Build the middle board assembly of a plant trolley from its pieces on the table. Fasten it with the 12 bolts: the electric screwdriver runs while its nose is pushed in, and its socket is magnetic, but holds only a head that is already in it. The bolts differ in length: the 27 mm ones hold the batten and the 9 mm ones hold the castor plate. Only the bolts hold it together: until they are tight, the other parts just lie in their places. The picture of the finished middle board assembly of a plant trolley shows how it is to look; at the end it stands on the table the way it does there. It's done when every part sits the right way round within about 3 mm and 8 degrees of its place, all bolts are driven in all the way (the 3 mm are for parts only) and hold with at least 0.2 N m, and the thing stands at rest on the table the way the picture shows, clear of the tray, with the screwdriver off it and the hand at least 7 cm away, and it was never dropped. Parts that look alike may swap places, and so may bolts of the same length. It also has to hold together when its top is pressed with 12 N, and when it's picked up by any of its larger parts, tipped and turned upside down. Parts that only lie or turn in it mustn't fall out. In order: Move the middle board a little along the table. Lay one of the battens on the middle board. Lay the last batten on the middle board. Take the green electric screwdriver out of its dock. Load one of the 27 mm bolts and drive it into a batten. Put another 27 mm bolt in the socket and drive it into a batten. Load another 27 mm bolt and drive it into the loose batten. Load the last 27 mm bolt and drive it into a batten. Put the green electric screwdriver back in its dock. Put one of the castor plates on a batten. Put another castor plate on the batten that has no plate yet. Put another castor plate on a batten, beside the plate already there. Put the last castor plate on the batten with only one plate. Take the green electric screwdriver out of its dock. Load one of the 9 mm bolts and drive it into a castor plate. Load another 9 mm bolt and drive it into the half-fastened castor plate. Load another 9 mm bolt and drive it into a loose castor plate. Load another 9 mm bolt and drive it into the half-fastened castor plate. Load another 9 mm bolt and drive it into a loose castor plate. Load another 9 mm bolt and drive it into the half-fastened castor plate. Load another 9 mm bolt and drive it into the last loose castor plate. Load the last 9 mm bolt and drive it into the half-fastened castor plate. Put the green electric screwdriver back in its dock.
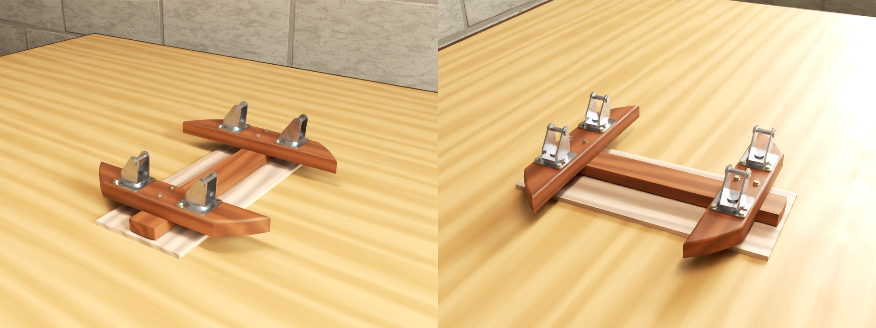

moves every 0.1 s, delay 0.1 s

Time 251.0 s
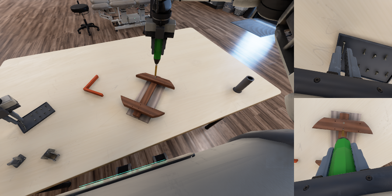C555 R513571365499600500600501490033e570509320 L346620299492599489558514580009e378537245 E485555

hold
hold
hold
hold
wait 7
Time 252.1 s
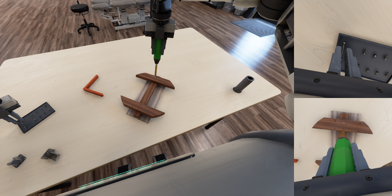C555 R513571365499600500600501490033e570509320 L346620299492599489558514580009e378537245 E485555

hold
hold
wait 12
L500501500
R500499500 L500502500
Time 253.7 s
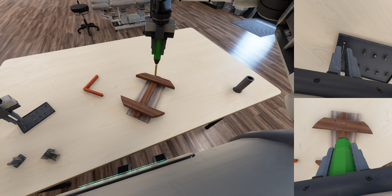C555 R513571365499600500600501490033e570509320 L346620299492599489558514580009e378537245 E485555

R500500500 L500504500
R500501500 L500505499
R500502500 L500505499
L500505500500500500503
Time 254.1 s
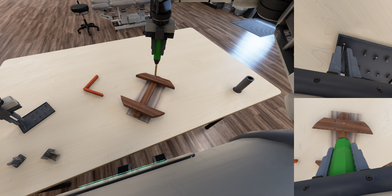C555 R513572365499600500600501490033e570510320 L346622298492599489558514580009e378538245 E485555

R500501499 L500505501500500500503
L500503500500500500495
R500500500 L500502499
R500499501
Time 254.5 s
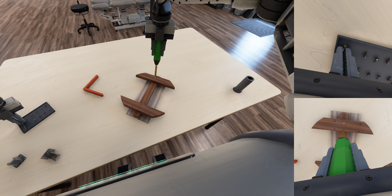C555 R513573365499600500600501490033e570510320 L346624299492599489559514580004e379539246 E485555

L499500500
R499500499
R500500498 L499500501
R501500499 L499501501
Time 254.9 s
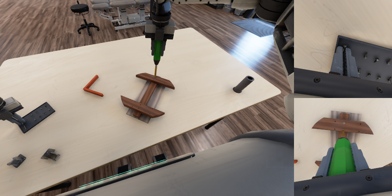C555 R513573365499600500600501490033e570510320 L346624299492599489558514580004e379539246 E485555

L499501501505500497500
R501500501 L499502501511500492500
R500501501 L498502501509500493500
R500502500 L497501501504500497500
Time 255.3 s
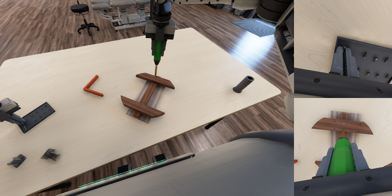C555 R514573365499600500600501490033e570510320 L345624299500600499559501581004e378540242 E485555

R499503500
hold
R500502500 L500501501
L500501501500500500495
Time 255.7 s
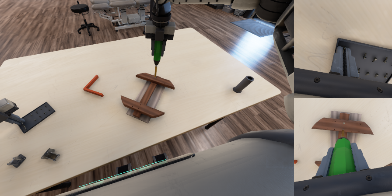C555 R513573365499600500600501490033e570510321 L345624299500600500559500581004e378540243 E485555

hold
L500502500
hold
hold
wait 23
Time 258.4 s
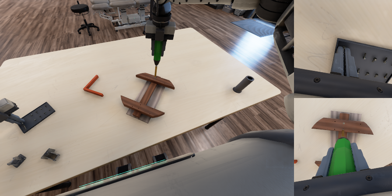C555 R514573365499600500600501490033e570510321 L345624300500600500559500581002e378540243 E485555

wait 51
R500500500 L501499500
R500498501 L501494500
R501498501 L500485500
L500478500
R500499500 L504474501501501499500
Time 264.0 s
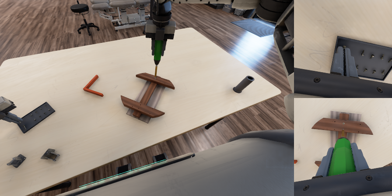C555 R514573365499600500600501490033e570510320 L345620299500600500559500581002e377538241 E485555

R499499500 L511474504503504498500
L521477508505508495500
R499498499 L531482513507512493500
L541488517510516491500
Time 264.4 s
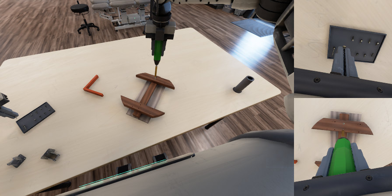C555 R514573365499600500600501490033e570510320 L352610302505600506565492575002e375534236 E485555

R500499499 L548492519512519489500
R501499499 L551494518513520488500
R502499500 L552494517515520489500
R501499501 L552494517517520490500
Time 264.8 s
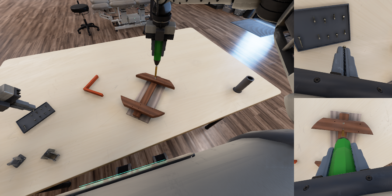C555 R514573365499600500600501490033e571510320 L372606310524595519581470551002e374534232 E485555

R500499502 L553494517518520490500e500502497
R499500501 L553493516519519491500
R499501500 L552493514520519492500
R499502499 L551492512522518493500
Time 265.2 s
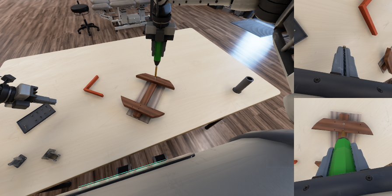C555 R516577364499600500600501491033e573513320 L398606315543583534585450515002e377538228 E485555

L550491512524518493500
L548491510525517493500
L547491508526515494500
L545490505527514495500
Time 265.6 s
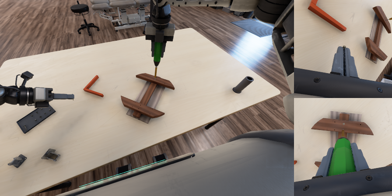C555 R515577364499600500600501491033e572513320 L421602321563561549578445469002e378544227 E485555

L543489503528513496500
L540489501529511496500
L538490499530510497500
L536490497530508498500
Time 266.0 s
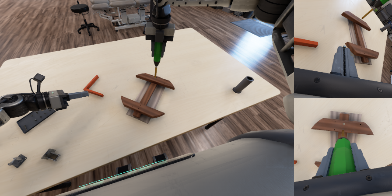C555 R515577364499600500600501491033e572513320 L437598322573538557568459440002e380551225 E485555

L533490495531507498500e511532492
L528491494529505498500
R500498500 L523491493525503498500
L517493494519502499500
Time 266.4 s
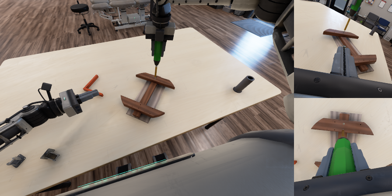C555 R514574365499600500600501490033e570511321 L448590322579511560561487422002e382561224 E485555

L512496496513502499500
L506498498507501500500
hold
hold
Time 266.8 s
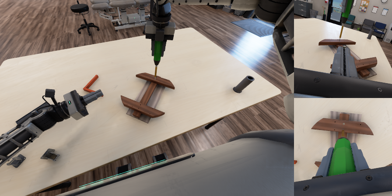C555 R514574365499600500600501490033e570511320 L453589320580500559559500420002e386569222 E485555

L500500500
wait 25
R500500500
R500503499
R500507499
